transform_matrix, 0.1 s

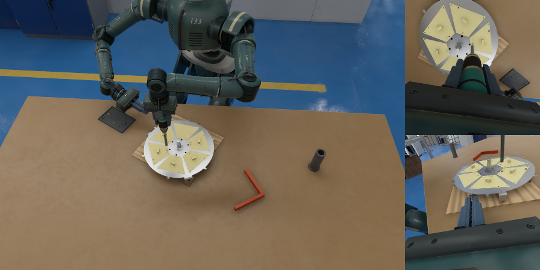R 402 -21 79, -8 97 -24, 100 8 0, 2. L 496 166 224, 0 0 -100, 42 -91 0, 36. Base. Camera 1065 728 1173, -50 -34 -80, -56 83 0
right matrix: -0.023 0.997 -0.079 0.402 0.235 0.082 0.969 -0.021 0.972 0.004 -0.236 0.079; gripper: 0.002
left matrix: 0.906 0.423 0.002 0.496 0.423 -0.906 -0.001 0.166 0.002 0.002 -1.000 0.224; gripper: 0.036
base: 0.000 0.000 0.000

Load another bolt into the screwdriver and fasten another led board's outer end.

right matrix: -0.024 0.997 -0.079 0.401 0.235 0.082 0.969 -0.021 0.972 0.004 -0.236 0.080; gripper: 0.000
left matrix: 0.906 0.423 0.001 0.494 0.423 -0.906 0.000 0.163 0.001 0.001 -1.000 0.235; gripper: 0.022
